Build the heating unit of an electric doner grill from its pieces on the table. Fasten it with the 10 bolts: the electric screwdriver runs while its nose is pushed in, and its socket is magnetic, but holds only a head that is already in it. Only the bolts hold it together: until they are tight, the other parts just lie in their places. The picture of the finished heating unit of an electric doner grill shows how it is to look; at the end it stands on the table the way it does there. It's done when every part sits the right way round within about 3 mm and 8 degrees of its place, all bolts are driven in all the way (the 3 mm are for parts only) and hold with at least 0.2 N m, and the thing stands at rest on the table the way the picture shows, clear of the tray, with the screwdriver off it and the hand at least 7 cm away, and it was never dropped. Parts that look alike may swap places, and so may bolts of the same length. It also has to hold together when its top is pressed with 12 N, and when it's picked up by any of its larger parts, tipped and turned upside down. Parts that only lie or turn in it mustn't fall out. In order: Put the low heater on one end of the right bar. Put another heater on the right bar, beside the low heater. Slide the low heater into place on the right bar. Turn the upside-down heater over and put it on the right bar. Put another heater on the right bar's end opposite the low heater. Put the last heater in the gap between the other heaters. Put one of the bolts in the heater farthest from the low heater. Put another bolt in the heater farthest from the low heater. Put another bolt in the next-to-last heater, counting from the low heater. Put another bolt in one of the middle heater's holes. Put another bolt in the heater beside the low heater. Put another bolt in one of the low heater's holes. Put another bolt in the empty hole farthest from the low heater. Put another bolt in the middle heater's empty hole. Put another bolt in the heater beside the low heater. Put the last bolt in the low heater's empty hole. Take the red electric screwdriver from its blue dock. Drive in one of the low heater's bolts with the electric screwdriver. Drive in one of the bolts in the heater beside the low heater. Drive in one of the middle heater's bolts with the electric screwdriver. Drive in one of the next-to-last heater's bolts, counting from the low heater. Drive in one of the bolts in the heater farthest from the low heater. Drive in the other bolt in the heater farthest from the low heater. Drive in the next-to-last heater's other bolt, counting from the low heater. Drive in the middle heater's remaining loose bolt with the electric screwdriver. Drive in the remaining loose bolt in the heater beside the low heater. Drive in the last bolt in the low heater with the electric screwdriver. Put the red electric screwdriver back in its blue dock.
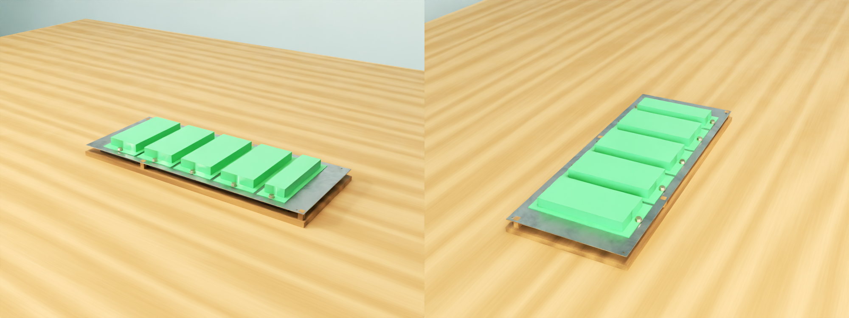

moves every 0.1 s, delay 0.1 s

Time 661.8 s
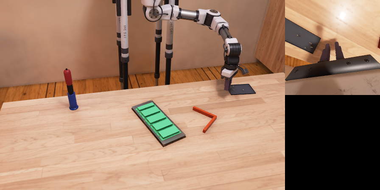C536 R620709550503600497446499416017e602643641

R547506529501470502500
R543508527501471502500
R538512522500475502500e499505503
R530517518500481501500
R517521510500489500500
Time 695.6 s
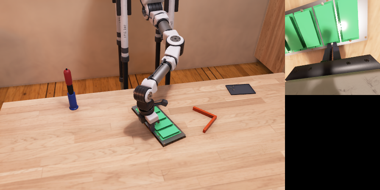C536 R511720478519597511549500413006e538646551

hold
hold
hold
hold
hold
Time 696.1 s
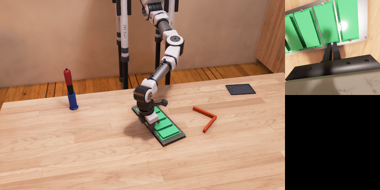C536 R511720478519597511549500413006e538646551

R500502499500500501514
R500502499500500501510
hold
hold
hold
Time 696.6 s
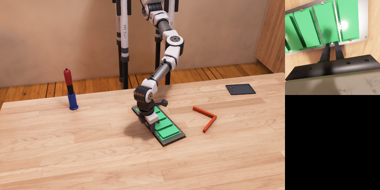C536 R510720478519598511549501413018e538646551

hold
hold
hold
hold
hold
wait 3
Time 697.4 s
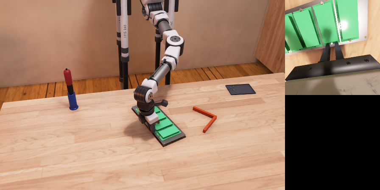C536 R511720478518598511549501413016e538646551

hold
hold
hold
hold
hold
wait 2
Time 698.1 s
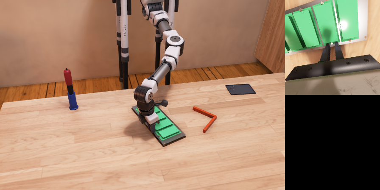C536 R511720478518598511549501413016e538646551

hold
hold
hold
hold
hold
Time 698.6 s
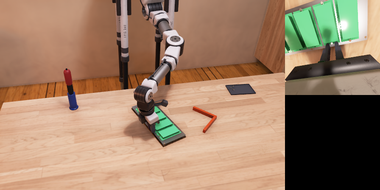C536 R511720478518598511549501413016e538646551

hold
hold
hold
hold
hold
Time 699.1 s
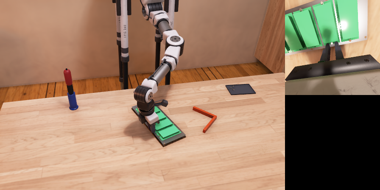C536 R511720478518598511549501413016e538646551

hold
hold
hold
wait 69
R500499500
R499491500
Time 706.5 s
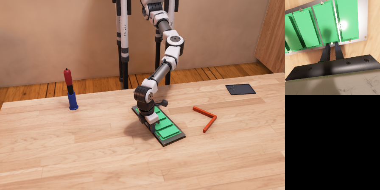C536 R511720478518598511549501413016e538646551

R499482502500501500504
R508476509500502500500e522485504
R519477517500503501500
R533486526500504501500
R540494530499506502497
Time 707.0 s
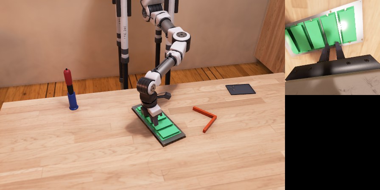C536 R517710484518598510545500411020e552641555

R543500533499506502500e553498532
R542500533500506502500
R542501533500506502500
R543504534500506502500e543501538
R544502533500506502500
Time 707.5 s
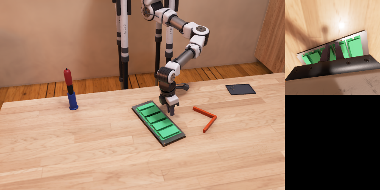C536 R539711500516599506535500406017e577641573

R545499533500506502500e536496542
R543498532500506502500
R543500532500505502500
R542503533500505502500e526499544
R543501532500506502500
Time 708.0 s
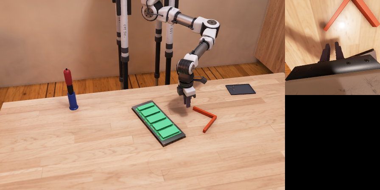C536 R561711517513599504526500403017e593640595

R543500533500506502500
R543500533500506503500e517496546
R543501534500506503500
R544501535500506502500
R545501536500506502500e509496547
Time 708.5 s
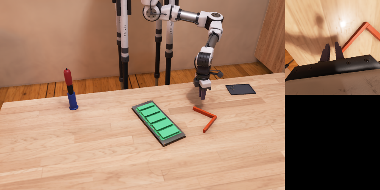C536 R583711534509600502515500401017e601639619

R546500535500506502500
R546500534500505502500
R544501532500505502500e502498538
R543502532500506502500
R543502532500506502500
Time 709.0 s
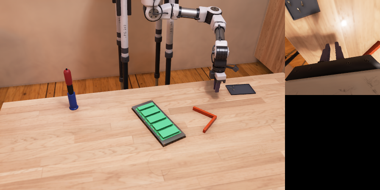C536 R605712551505600501504501400017e603637640

R542501533500506502500e498497530
R540502533500506502500
R542502534500506502500
R542502532500505502500e496499521
R537508528500505501500
